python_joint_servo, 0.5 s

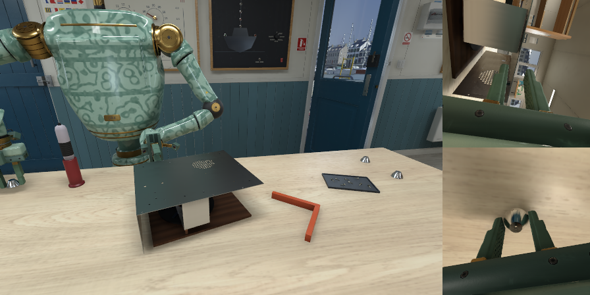R joints 55 62 -90 120 -150 82 21, 322 -279 33, 0 0 -100, -34 94 0, 35. L joints 14 36 -79 108 -39 -111 51, 374 193 106, 97 25 0, 0 -1 100, 24. Torso joints 354. Base. Camera 1002 308 364, -93 13 -35, 15 99 -1
right.servo_j([0.958, 1.091, -1.577, 2.088, -2.622, 1.427, 0.373])
right.gripper.move(0.035)
left.servo_j([0.250, 0.631, -1.374, 1.893, -0.674, -1.935, 0.889])
left.gripper.move(0.024)
torso.move(0.354)
base.move(0.000, 0.000, 0.000)

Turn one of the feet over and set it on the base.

right.servo_j([0.958, 1.106, -1.563, 2.092, -2.574, 1.393, 0.342])
right.gripper.move(0.033)
left.servo_j([0.262, 0.636, -1.393, 1.913, -0.676, -1.908, 0.873])
left.gripper.move(0.052)
